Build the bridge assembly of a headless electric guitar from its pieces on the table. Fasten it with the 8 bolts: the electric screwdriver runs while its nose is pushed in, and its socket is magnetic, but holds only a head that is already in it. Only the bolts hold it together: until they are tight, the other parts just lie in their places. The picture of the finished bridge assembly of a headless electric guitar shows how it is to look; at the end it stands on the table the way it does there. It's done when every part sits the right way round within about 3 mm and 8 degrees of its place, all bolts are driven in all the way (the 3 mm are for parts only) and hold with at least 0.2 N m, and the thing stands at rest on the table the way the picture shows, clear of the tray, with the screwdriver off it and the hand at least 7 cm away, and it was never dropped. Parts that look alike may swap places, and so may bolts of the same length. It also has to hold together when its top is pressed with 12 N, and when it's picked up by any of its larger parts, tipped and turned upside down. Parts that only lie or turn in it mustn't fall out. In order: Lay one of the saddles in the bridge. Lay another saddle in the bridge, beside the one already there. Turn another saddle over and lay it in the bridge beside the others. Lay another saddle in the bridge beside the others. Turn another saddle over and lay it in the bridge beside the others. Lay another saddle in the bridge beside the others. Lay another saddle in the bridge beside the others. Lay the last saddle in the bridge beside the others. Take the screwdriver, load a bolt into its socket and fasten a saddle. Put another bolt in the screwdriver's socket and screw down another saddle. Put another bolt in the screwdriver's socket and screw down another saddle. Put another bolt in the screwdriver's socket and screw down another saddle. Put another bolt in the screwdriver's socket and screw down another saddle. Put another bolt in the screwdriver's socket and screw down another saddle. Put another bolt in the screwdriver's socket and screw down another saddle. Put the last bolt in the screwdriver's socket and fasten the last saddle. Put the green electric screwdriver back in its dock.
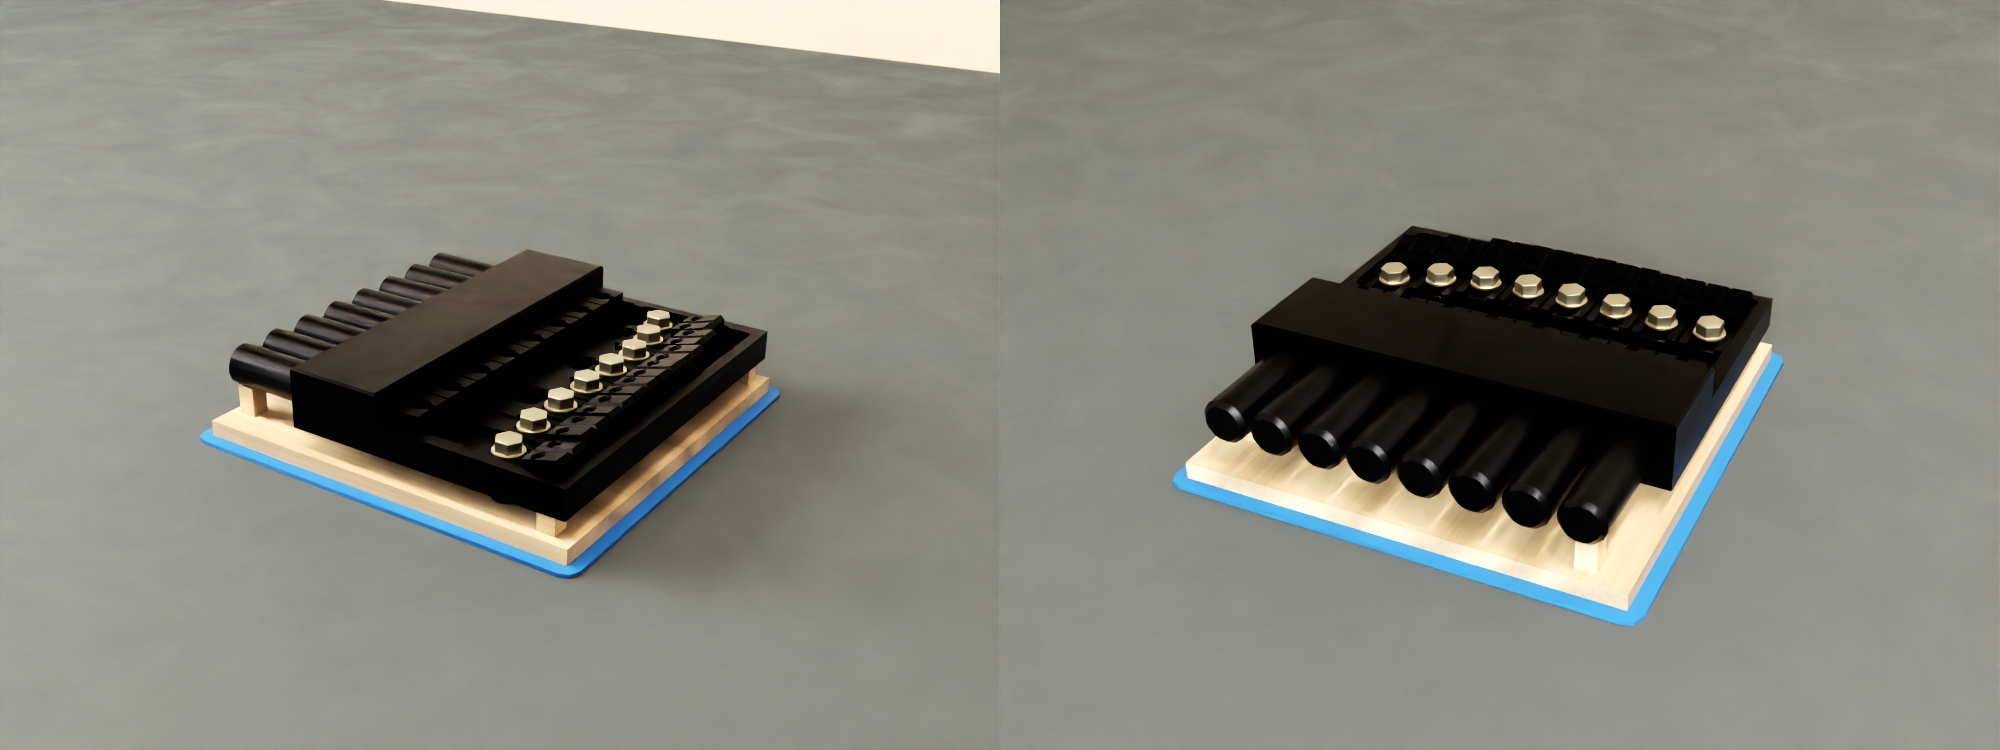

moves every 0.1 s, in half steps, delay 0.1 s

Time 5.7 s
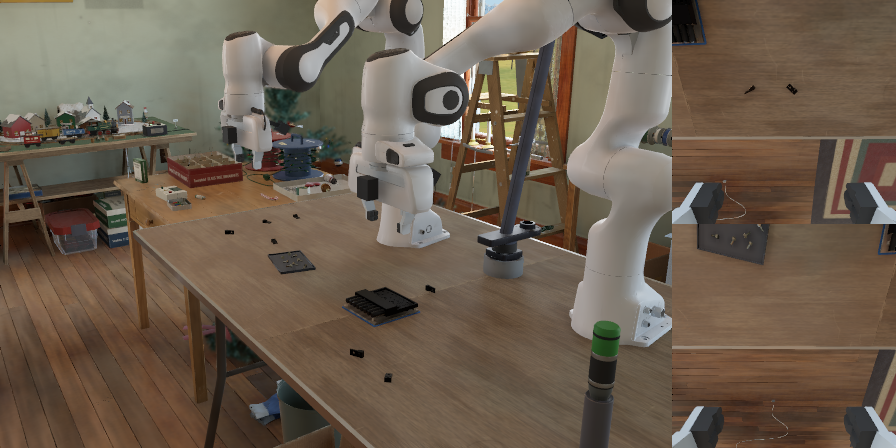C517 R446584628500600500552500415080e532499706 L519591524500600500552500414080e626499561

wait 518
L500494500
L500490500500502500500
L498490500498508502500
L498498504496518502500
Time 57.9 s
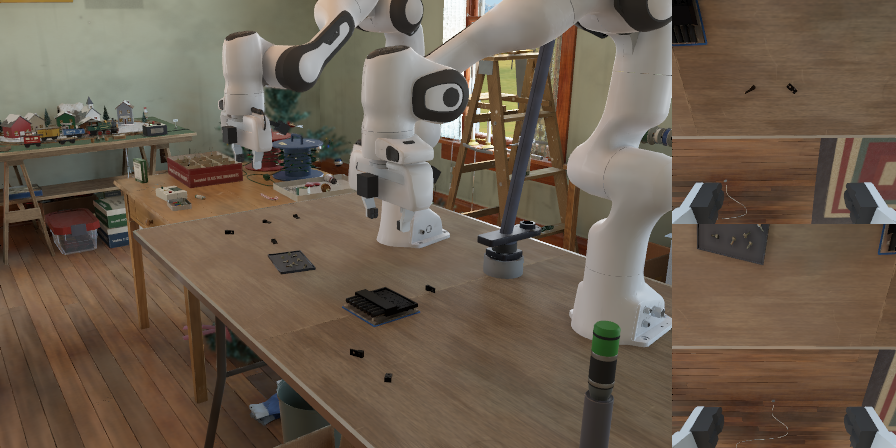C517 R446584628500600500552500415080e532499706 L519589524500600500551500414080e626498561

L496512508492534504500
L492528512486548505460
L489544514482560505460
L487556515480568505460
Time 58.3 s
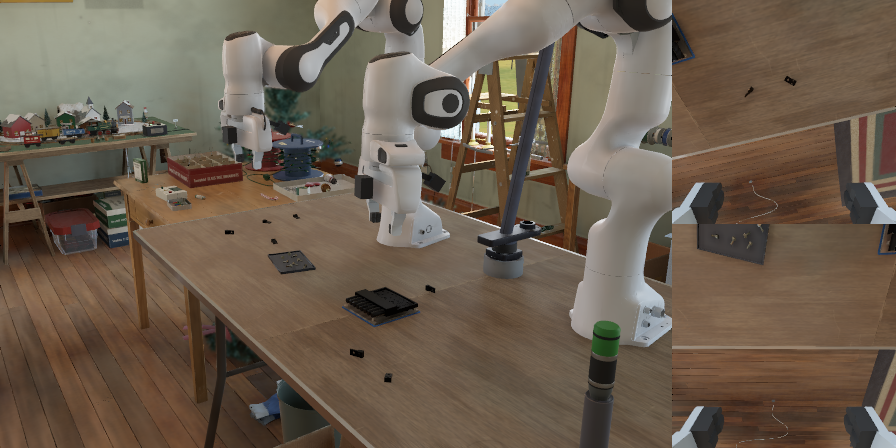C517 R446585628500600500552500415080e532500706 L518593526496600493525494403077e627498562

L485564515476572503468
L483564517474572501500
L483564519472572499500
L485562519472570497500
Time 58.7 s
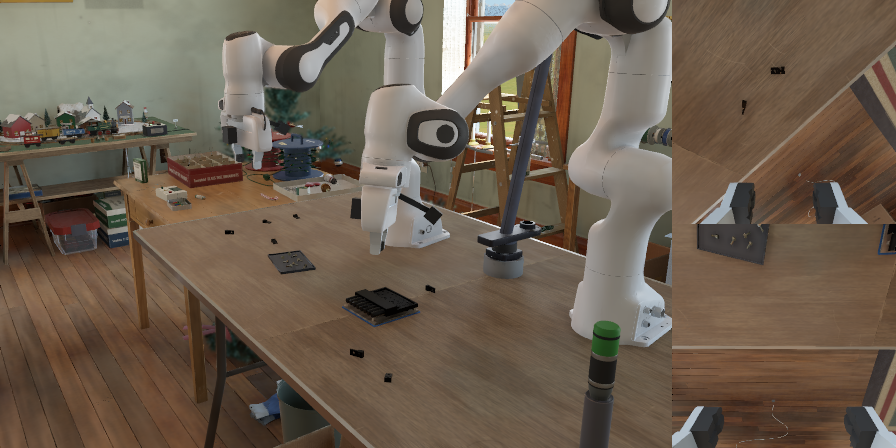C517 R446585628500600500552500415080e532499706 L515606529488597480473477406038e622499561

L487564519470570495500
L487564515470568493500
L489566514468568489500
L490566512467566487500
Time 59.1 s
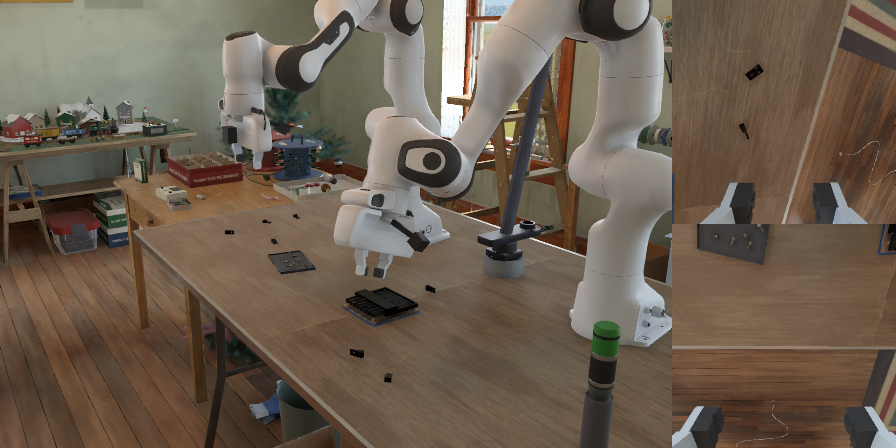C517 R446584628500600500552500415080e532499706 L512619533479592467431462439038e614502558

L489566514465564485500
L487562515465564483500
L487558517463562478500
L485558515461560476500
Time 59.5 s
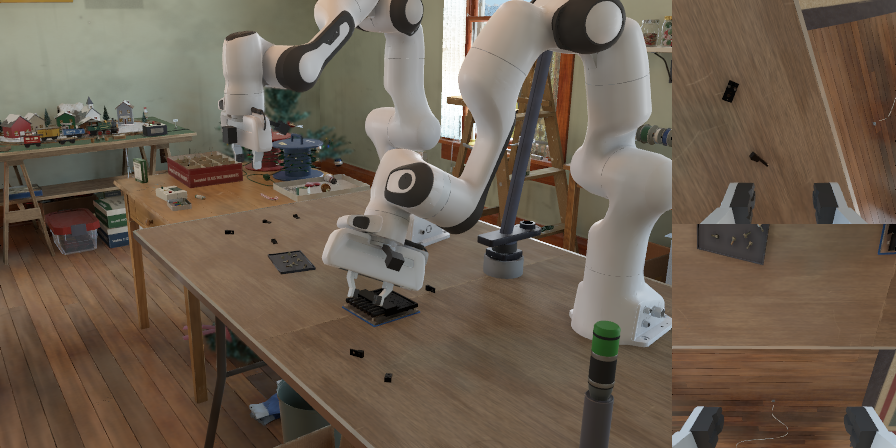C517 R446584628500600500552500415080e532499706 L510633536471585456408463489038e602507555

L485558517459560476500
L487560517459556476500
L489558518463548476500
L493556516469538479500
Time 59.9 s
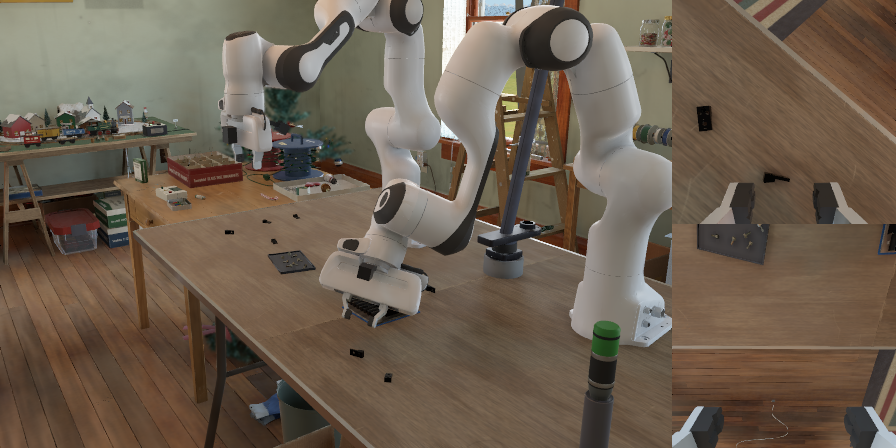C517 R446584628500600500552500415080e532499706 L507645540464576445409484538038e591513556

L496546510477526485500
L498536506486516491500
L498524502494508496500
L500518500498502498500
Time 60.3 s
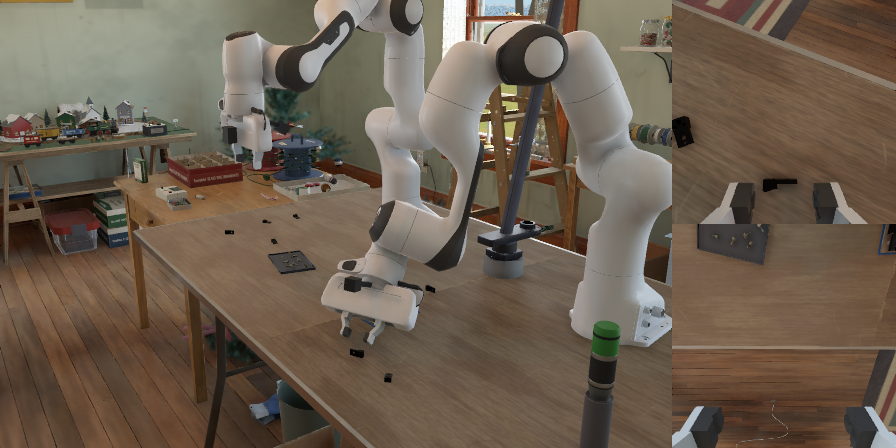C517 R446584628500600500552500415080e532499706 L506654542461571441416500555038e583520558

hold
hold
hold
hold
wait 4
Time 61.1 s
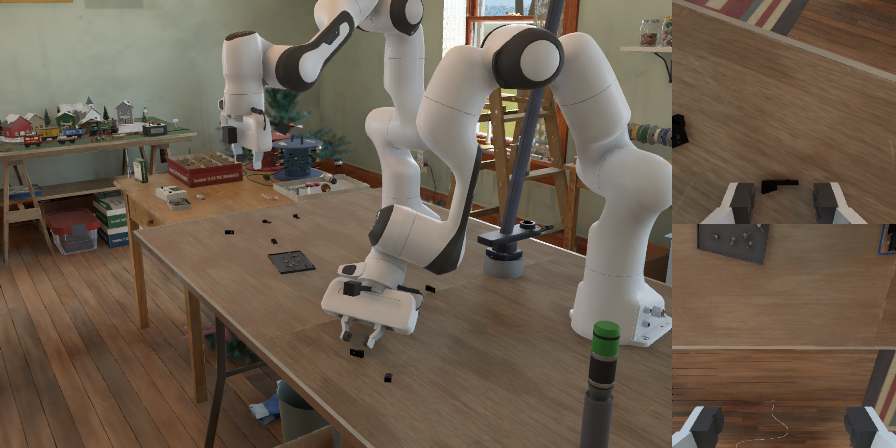C517 R446585628500600500552500415080e532499706 L506656541462571441416500555038e581521558

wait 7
L500502500
L502506498
L504510496
L502514496500498502500
L500516498
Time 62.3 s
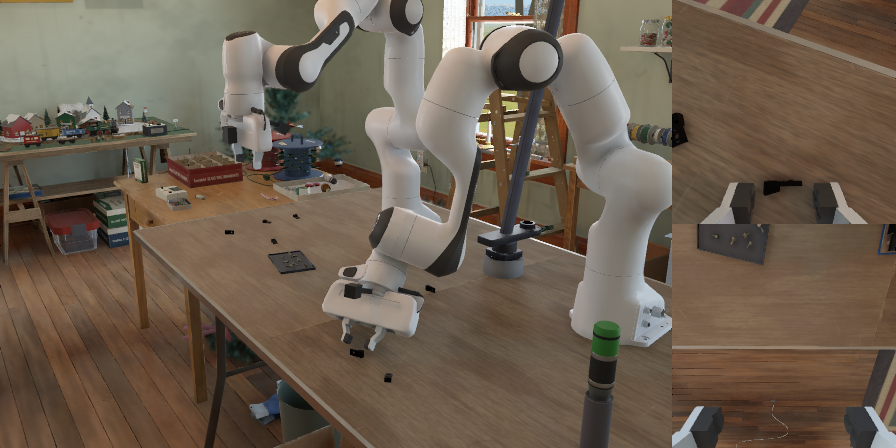C517 R446584628500600500552500415080e532499706 L506658541462571441416500555038e581522558

L500516500
L502512500
hold
L500502500
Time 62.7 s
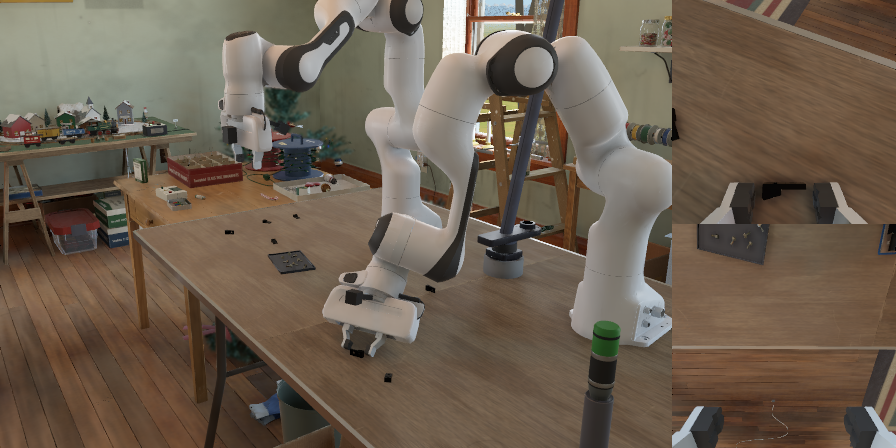C517 R446585628500600500552500415080e532500706 L506660541461571441416500554038e579524558

hold
L500502500500500498482
hold
L500500500500500500500
hold
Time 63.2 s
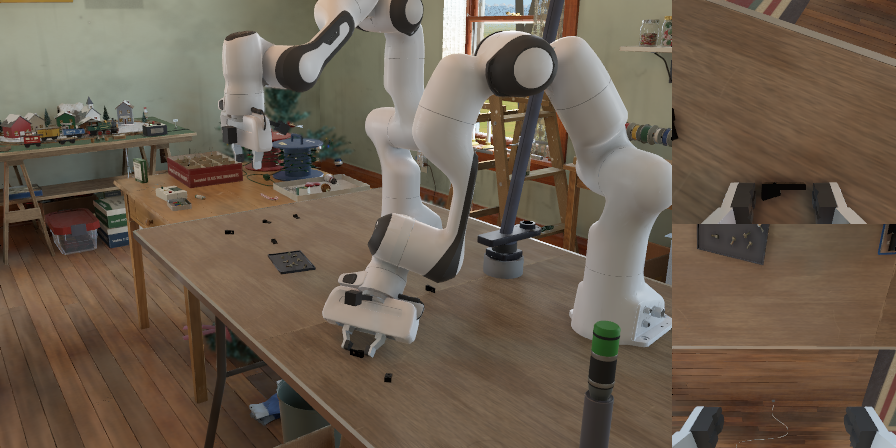C517 R446585628500600500552500415080e532500706 L506661541462571441416500554030e579524558

hold
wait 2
L500500500500500500490
hold
hold
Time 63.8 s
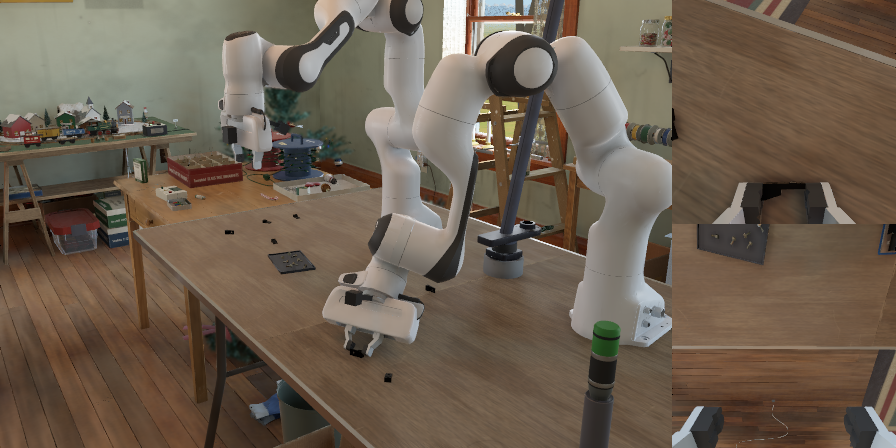C517 R446585628500600500552500415080e532500706 L506661541462571441416500554027e579524558

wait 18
L500498500
L500494500
L500490500506500496500
L498490504516500491500
L498490508529498485500
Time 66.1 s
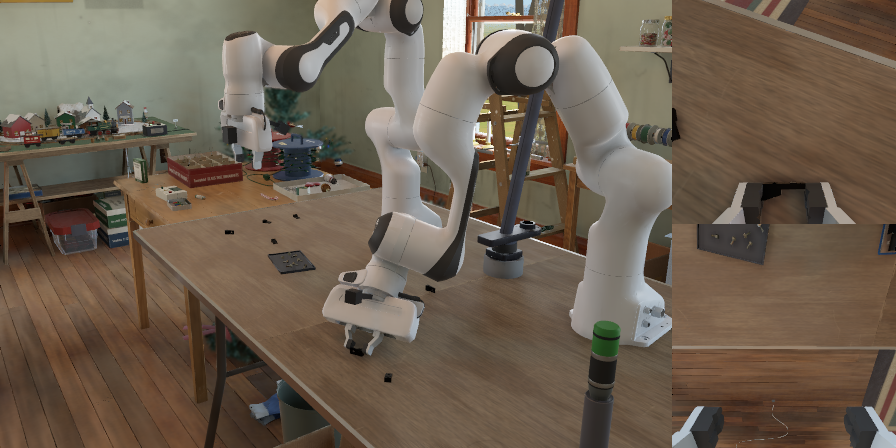C517 R446585628500600500552500415080e532500706 L506660541462572442416500554027e580523558

L499492516541498478500
L497494518549498472500e514498445
L493498520553498470500e517508415
L493502518555496472500e522520393
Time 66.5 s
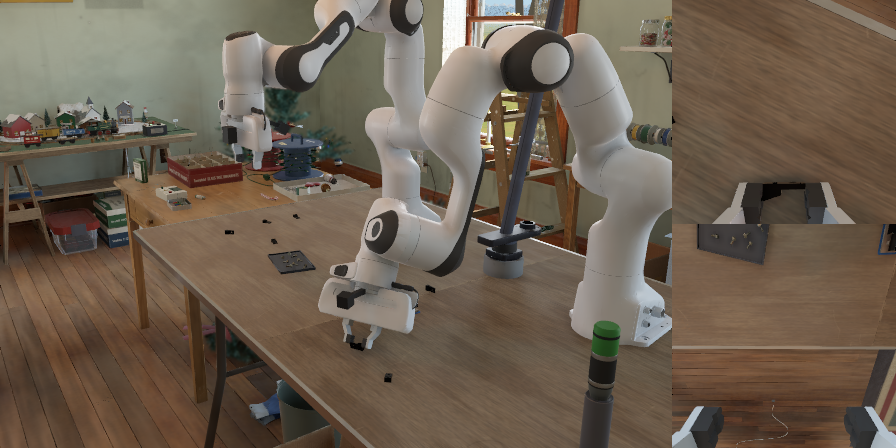C517 R446585628500600500552500415080e532499706 L506658544476589462415500553027e582522550

L493502518557496470500e525532385
L493500522563496467500
L495500524565496465500
L497500522559496466500
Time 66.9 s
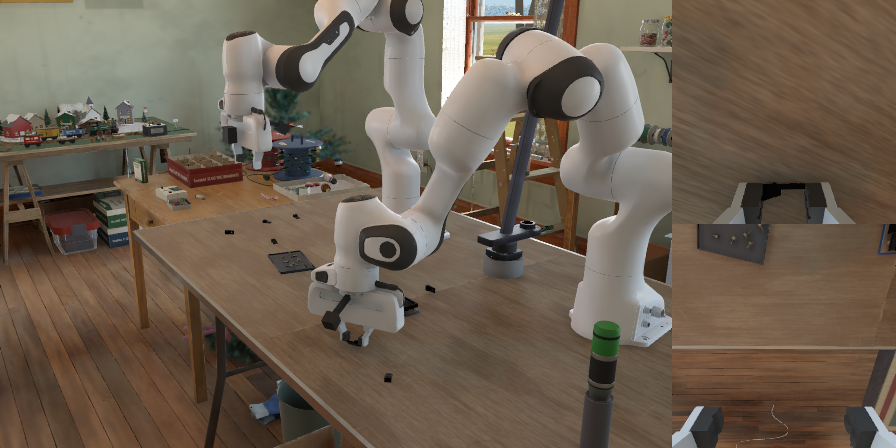C517 R446584628500600500552500415080e532499706 L505659548500600500414500551027e587528528

L497504518547496474500
L497508514533496481500
L498510508520498489500
L500510504
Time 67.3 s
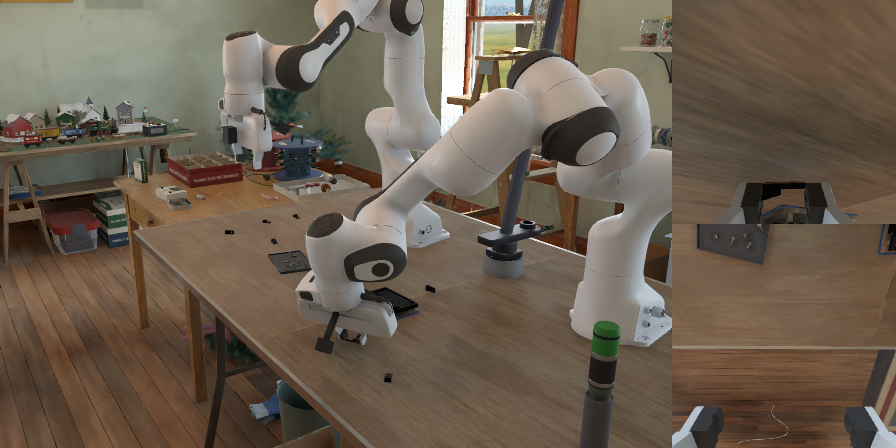C517 R446585628500600500552500415080e532499706 L504659551518592533412500548027e588540515

L500508502
L500506500
hold
hold
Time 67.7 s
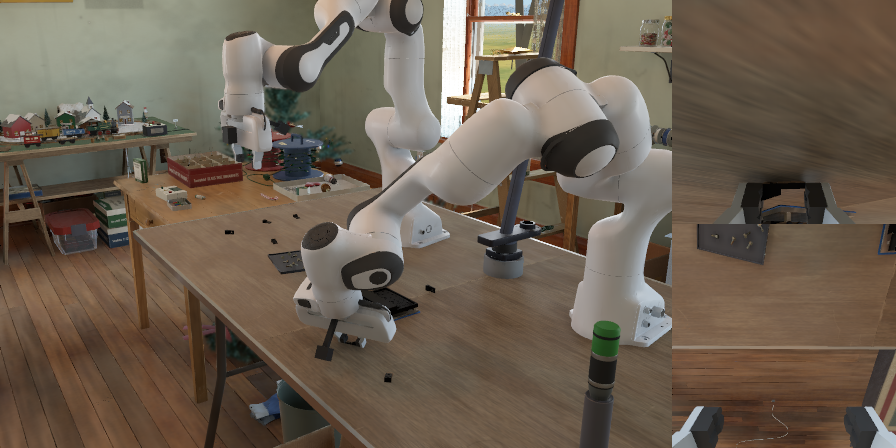C517 R446584628500600500552500415080e532499706 L504661552520591537412499548027e587543513

L500502500500500500514
L500502500500500500511
hold
hold
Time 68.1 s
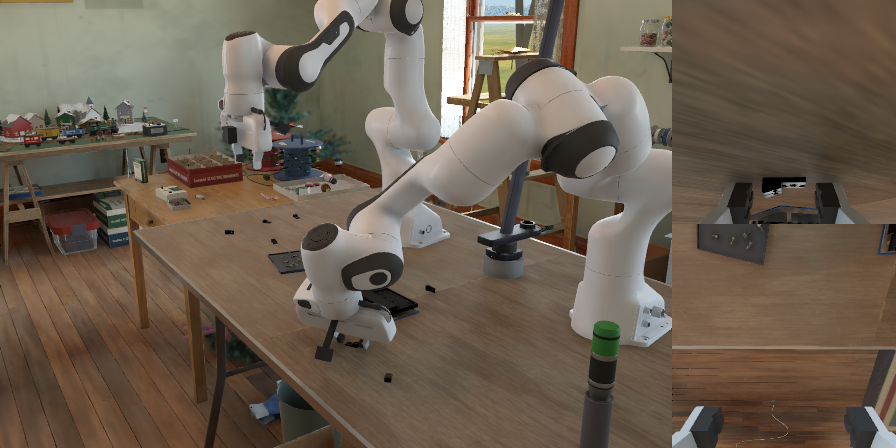C517 R446585628500600500552500415080e532499706 L504661552520591537412499548041e587543513

hold
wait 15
L500496500498500500500
L500490500494500502500
L502486500488500506500
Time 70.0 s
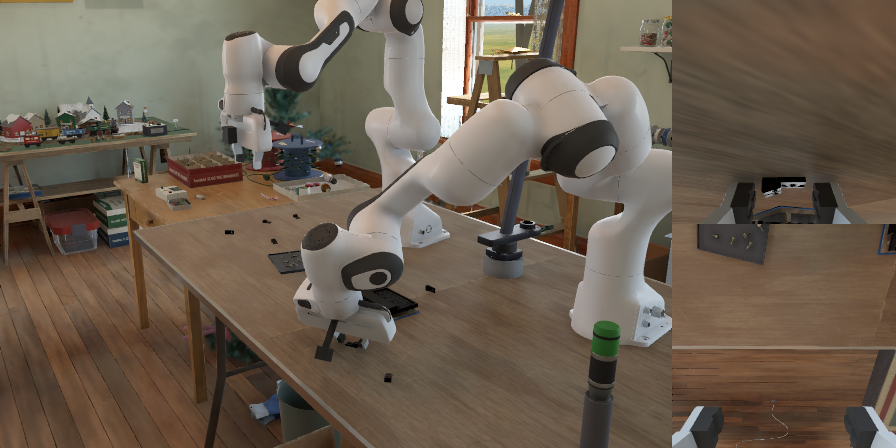C517 R446585628500600500552500415080e532500706 L504661552520591537412500548038e587543513

L504486500480500511500
L508488500469500517500
L508490500465500519484
L508494500465500519500
